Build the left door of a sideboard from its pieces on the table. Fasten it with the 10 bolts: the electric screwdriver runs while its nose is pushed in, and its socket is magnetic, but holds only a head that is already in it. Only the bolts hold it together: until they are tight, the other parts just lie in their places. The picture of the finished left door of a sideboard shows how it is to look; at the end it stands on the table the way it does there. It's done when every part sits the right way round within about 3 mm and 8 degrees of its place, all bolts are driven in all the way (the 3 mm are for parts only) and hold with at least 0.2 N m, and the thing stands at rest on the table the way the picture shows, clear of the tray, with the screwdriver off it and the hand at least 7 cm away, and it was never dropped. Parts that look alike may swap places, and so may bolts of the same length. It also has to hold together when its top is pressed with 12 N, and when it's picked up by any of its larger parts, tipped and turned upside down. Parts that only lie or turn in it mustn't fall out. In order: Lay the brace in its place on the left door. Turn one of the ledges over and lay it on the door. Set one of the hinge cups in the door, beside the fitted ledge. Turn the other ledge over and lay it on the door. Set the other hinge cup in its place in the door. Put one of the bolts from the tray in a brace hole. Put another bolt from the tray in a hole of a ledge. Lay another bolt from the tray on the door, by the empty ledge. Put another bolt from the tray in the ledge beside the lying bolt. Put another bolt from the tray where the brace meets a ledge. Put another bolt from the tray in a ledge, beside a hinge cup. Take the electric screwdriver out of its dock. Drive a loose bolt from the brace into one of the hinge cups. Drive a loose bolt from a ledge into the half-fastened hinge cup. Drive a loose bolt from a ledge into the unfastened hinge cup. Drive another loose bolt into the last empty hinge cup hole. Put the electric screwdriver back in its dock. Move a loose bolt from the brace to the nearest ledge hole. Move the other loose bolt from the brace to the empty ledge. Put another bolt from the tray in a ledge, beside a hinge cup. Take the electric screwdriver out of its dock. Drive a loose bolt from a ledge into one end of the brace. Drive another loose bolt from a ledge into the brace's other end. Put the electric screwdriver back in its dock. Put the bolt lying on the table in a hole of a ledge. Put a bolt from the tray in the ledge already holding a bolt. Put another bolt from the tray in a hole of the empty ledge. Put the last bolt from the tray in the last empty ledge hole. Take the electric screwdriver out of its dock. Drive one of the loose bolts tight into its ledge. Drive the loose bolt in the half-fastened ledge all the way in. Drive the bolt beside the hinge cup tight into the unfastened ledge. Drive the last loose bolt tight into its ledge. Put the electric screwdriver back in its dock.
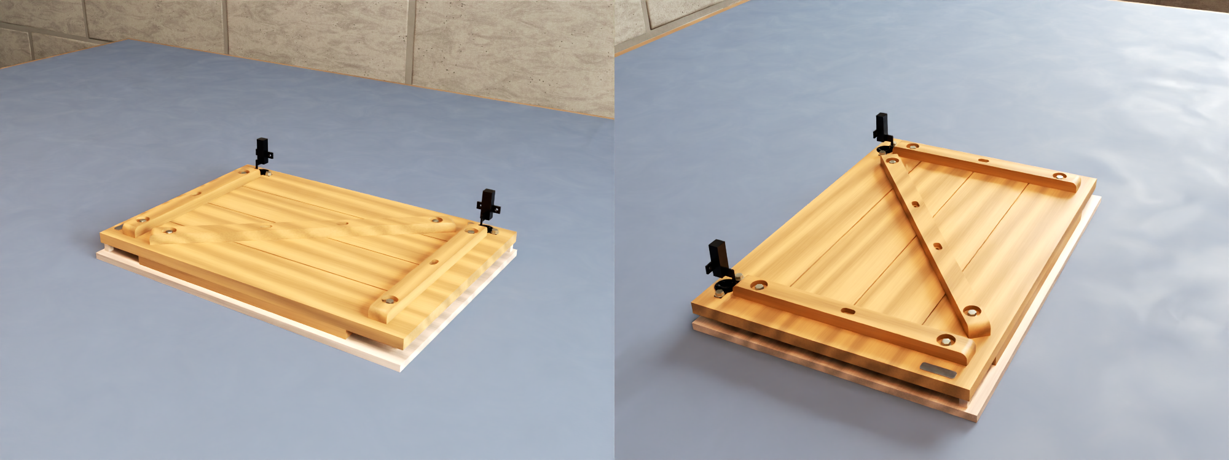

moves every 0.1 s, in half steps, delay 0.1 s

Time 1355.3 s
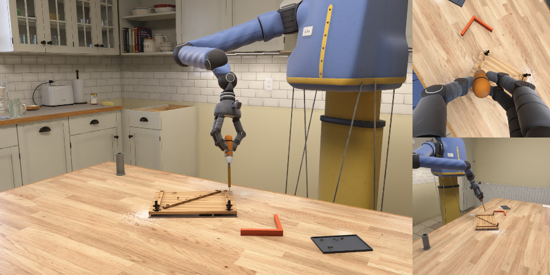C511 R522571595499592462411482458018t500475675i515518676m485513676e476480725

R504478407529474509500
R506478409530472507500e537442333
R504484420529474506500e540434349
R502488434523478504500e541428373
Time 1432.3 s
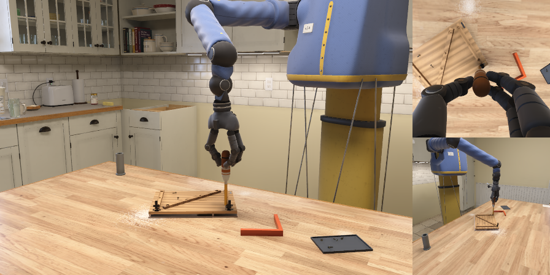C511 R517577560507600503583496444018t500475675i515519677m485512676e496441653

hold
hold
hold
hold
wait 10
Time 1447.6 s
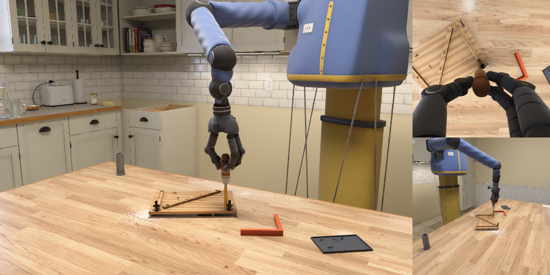C511 R516580560507600503583496444018t500475675i515519677m485512676e496443653

R503496500
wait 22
Rm500494498
hold
hold
hold
hold
hold
hold
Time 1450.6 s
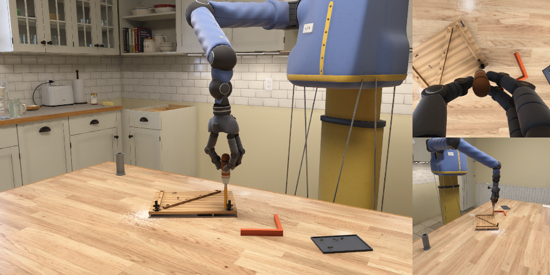C511 R517580560507600503583496444018t500475675i515519677m485512676e496443653

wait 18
Rm500493497
hold
hold
hold
hold
hold
hold
hold
hold
hold
hold
hold
hold
hold
hold
hold
hold
R503500500
hold
R504502501
R504504501
hold
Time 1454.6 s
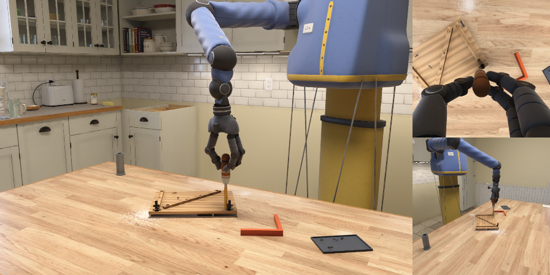C511 R517580560507600503583496444017t500475675i515519677m485512676e497443653

R503504500
hold
hold
hold
R504504501
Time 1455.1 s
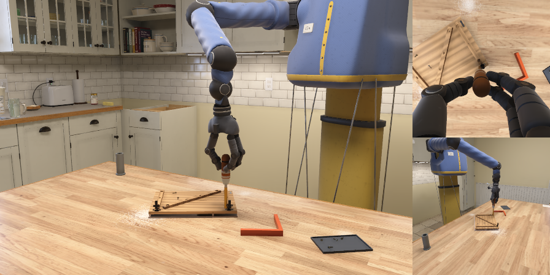C511 R517581560507600503583496444017t500475675i515519677m485512676e497444653

hold
hold
Rm500494498
hold
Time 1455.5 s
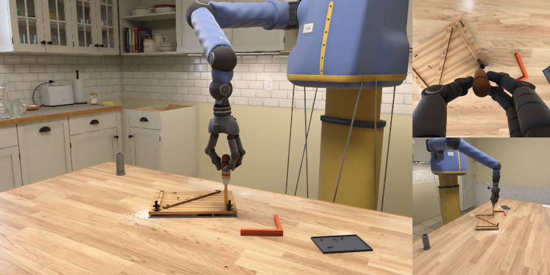C511 R517581560507600503583496444017t500475675i515519677m485512676e497444653

hold
hold
R504504501
hold
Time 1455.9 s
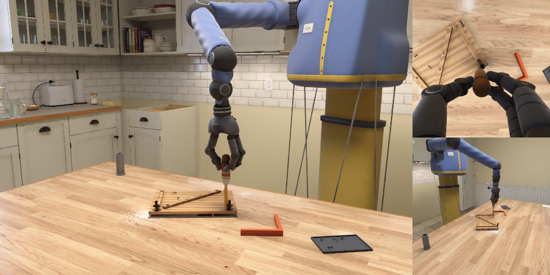C511 R517581560507600503583496444017t500476675i515519677m485512676e497444653

hold
hold
hold
R503504500
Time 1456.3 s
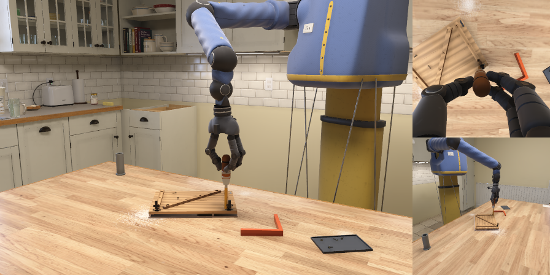C511 R517581560507600503583496444017t500476675i515519677m485512676e497444653

hold
R503504500
hold
R502504501
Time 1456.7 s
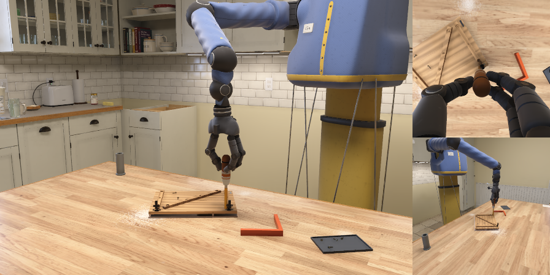C511 R517581560507600503583496444017t500476675i515519677m485512676e497444652

hold
hold
hold
hold
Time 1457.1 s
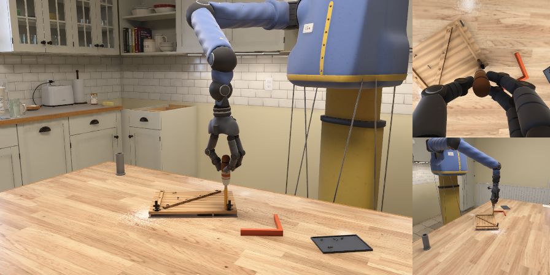C511 R517581560507600503583496444017t500476675i515519677m485512676e497444653

R503504500
hold
hold
R503502503
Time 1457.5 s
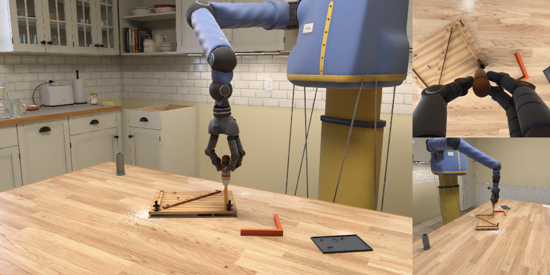C511 R517581560507600503583496444017t500476675i515519677m485512676e497444652

hold
R503504500
R503504500
hold
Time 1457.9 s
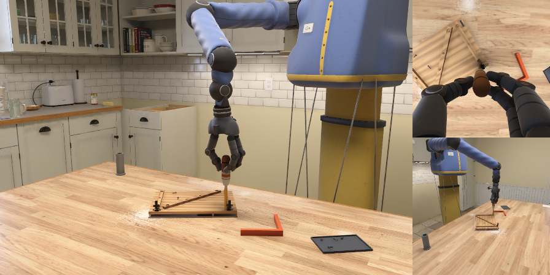C511 R517582560507600503583496444017t500476675i515519677m485512676e497444653

hold
hold
hold
hold
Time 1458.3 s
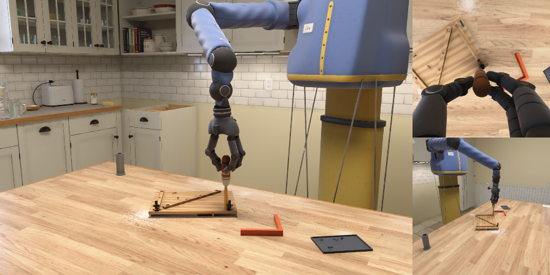C511 R517582560507600503583496444017t500476675i515519677m485512676e497444653

hold
hold
R503504500
Rm500493497
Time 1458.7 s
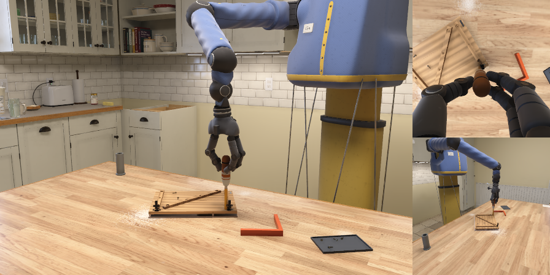C511 R517582560507600503583496444018t500476675i515519677m485513676e497444653

hold
hold
hold
hold
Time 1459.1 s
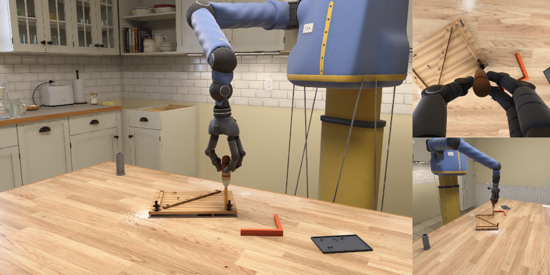C511 R517582560507600503583496444018t500476675i515519677m485513676e497445652

R501504498
hold
hold
hold
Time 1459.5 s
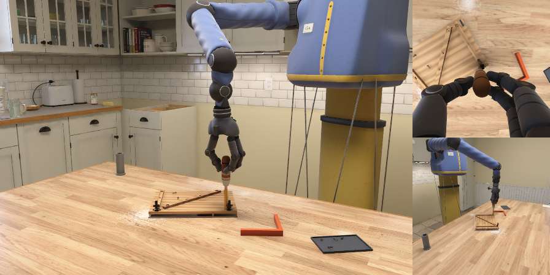C511 R517582560507600503583496444018t500476675i515519677m485513676e497445652

hold
hold
hold
hold
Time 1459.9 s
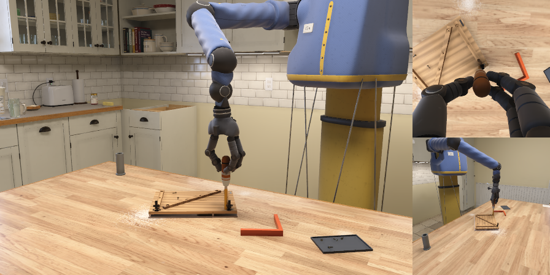C511 R517582560507600503583496444018t500476675i515519677m485513676e497445652

hold
hold
Ri500477490
hold
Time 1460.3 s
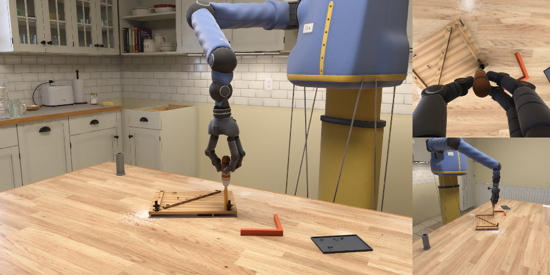C511 R517582560507600503583496444018t500476675i515519677m485513676e497445652

hold
hold
hold
hold
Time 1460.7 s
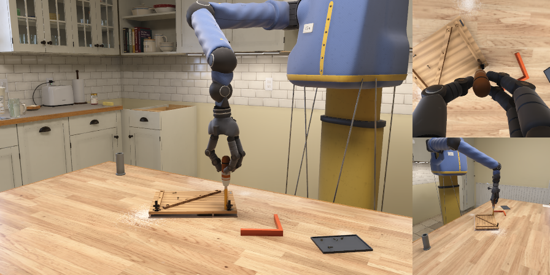C511 R517582560507600503583496444018t500476675i515519677m485512676e497445652

hold
hold
hold
hold
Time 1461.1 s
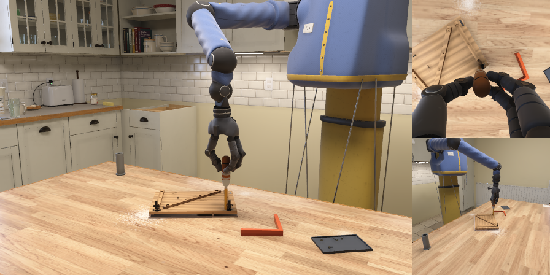C511 R517582560507600503583496444018t500476675i515519677m485512676e497445652

hold
hold
hold
hold
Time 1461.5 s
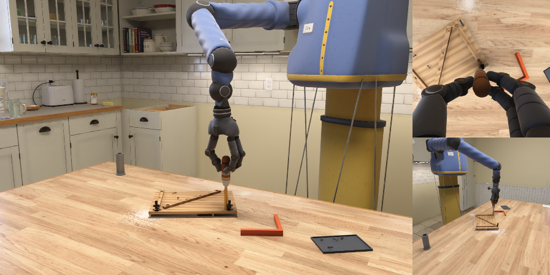C511 R517582560507600503583496444018t500476675i515519677m485512676e497445652

hold
hold
hold
hold
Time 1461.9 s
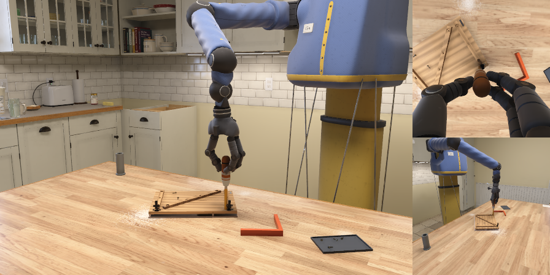C511 R517582560507600503583496444018t500476675i515519677m485512676e497445652

hold
hold
hold
hold
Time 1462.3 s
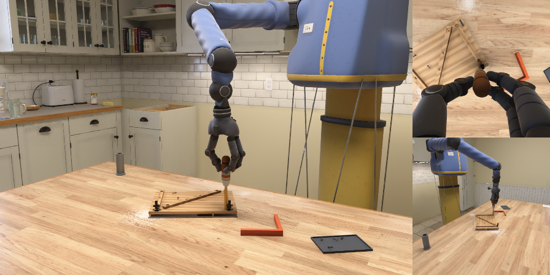C511 R517582560507600503583496444018t500476675i515519677m485512676e497445652

hold
hold
hold
hold
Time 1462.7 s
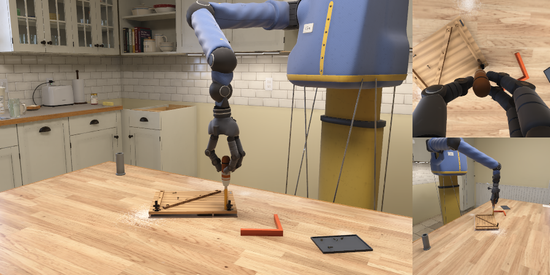C511 R517582560507600503583496444018t500476675i515519677m485512676e497445652

hold
hold
hold
hold
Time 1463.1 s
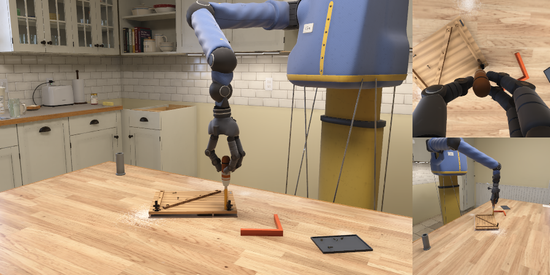C511 R517582560507600503583496444018t500476675i515519677m485512676e497445652

hold
hold
hold
hold
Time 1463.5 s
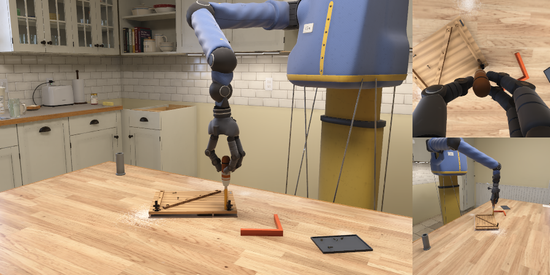C511 R517582560507600503583496444018t500476675i515519677m485512676e497445652

hold
hold
hold
hold
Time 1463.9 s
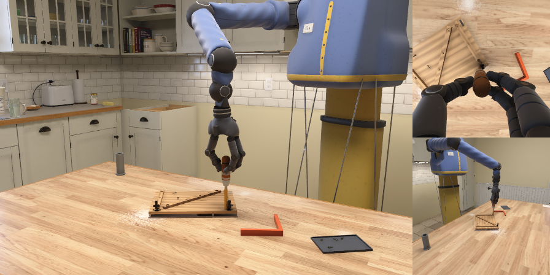C511 R517582560507600503583496444018t500476675i515519677m485512676e497445652

hold
R503502500500496500500
R503498500500488500500
R503496500499484502500
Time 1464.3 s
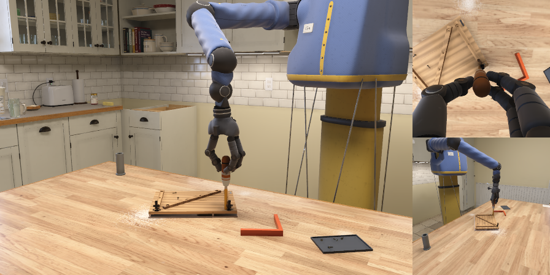C511 R517582560507600503583496445018t500476675i515519677m485512676e497445652

R506496499499486502500
R504496501500490500500
R504494501
R504494501500502500500
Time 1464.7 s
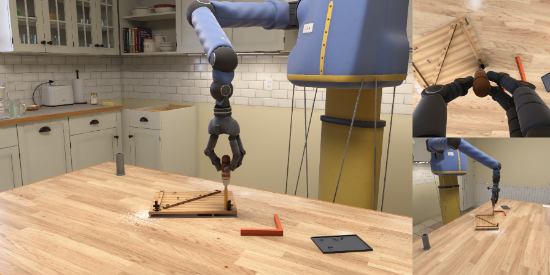C511 R517581560506600504588496453018t500476675i515519677m485512676e497443652

R502494501500508500500
R500492500502514501500
R500492500502516501500
R501492498500510500500
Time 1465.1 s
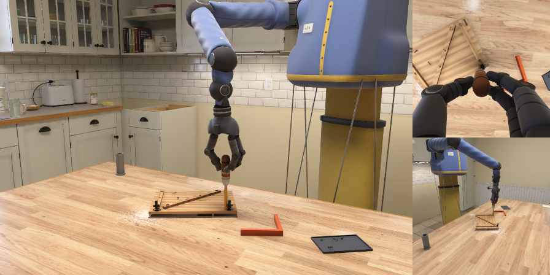C511 R517581560506600504587496450018t500475675i515519677m485512676e497443652

R504494498500500500500
R507496498500492500500
R507496501500488500500
Rm500494498
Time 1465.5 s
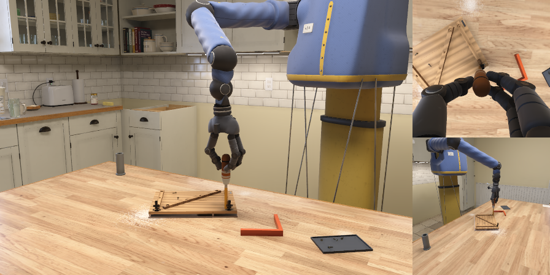C511 R517580560507600503584496446018t500475675i515519677m485512676e497443652

R502496501500502500500
R500496500500506500500
R503496500500506500500
hold
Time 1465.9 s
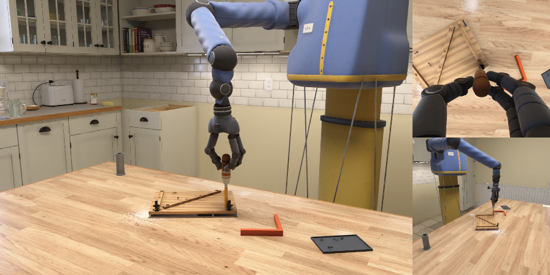C511 R517580560507600504586496448018t500475675i515519677m485513676e497443653

hold
hold
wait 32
R503492500
R501482498
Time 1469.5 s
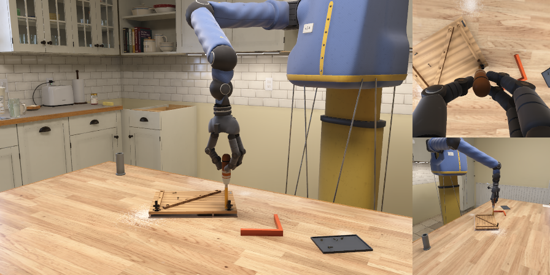C511 R517580560507600503585496447018t500475675i515519677m485513676e496444653

R501470498
R503460500m500493497e500474497
R503456500
R499462494
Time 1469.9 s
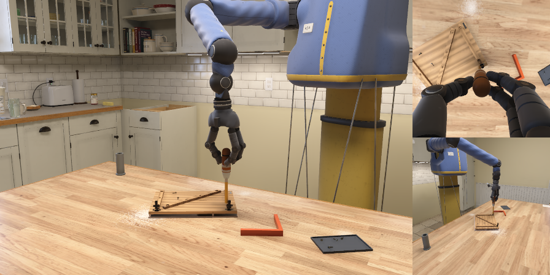C511 R517574560507600503585496447018t500475675i515519677m485513676e496440653

R498476493
hold
hold
R503496500
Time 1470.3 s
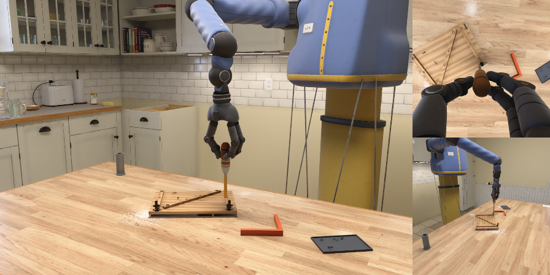C511 R516570559507600503584496447018t500475675i515519677m485513676e496436653

hold
hold
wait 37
R499490504
R490484512
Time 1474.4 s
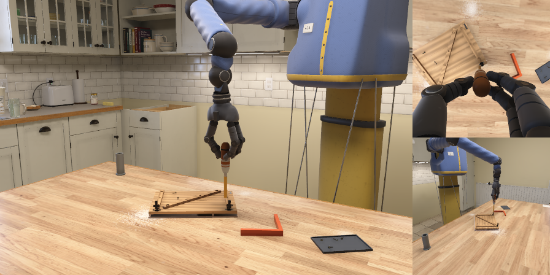C511 R516570559507600503585496447018t500475675i515519677m485513676e496436653

R478482526
R468484538
R454486553
R443490562e469486553
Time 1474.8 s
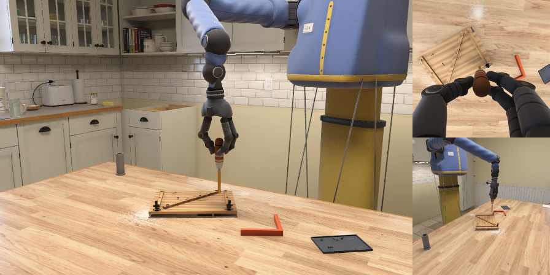C511 R510567566507600503585496447018t500475675i515519677m485513676e492434659

R437490567
R438490568
R442494569
R439488567e473486561
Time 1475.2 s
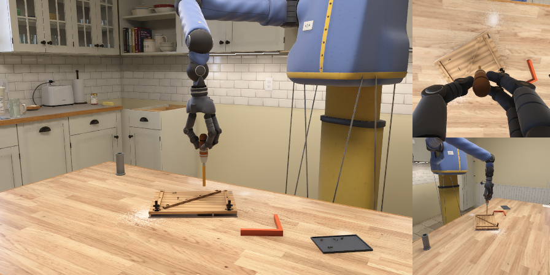C511 R496566581507600503585496447018t500475675i515519677m485512676e484431673

R439486567502500501500
R441484568
R440486569
R439490574e479490566
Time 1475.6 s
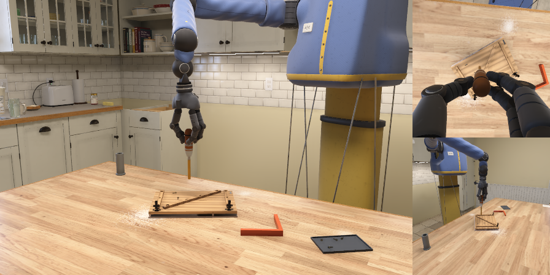C511 R482564596506600503585496447018t500475675i515519677m485513676e478427688

R437488575
R437486575
R436486574e487490559
R434486570
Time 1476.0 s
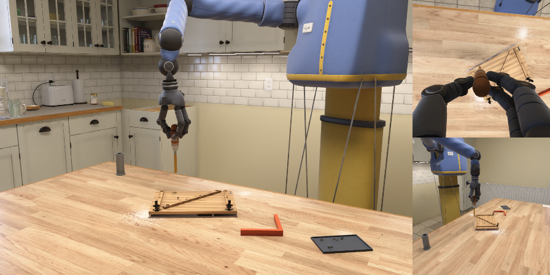C511 R467562613506600503585496447018t500475675i515519677m485513676e473425704

R437486570
R437486573e492490556
R437486573
R437486570
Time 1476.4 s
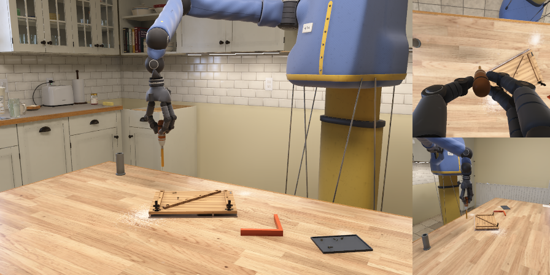C511 R452560629506600503585496447018t500475675i515519677m485513676e471421718

R438488568e497494544
R440486569
R441486571
R443488572e497524554
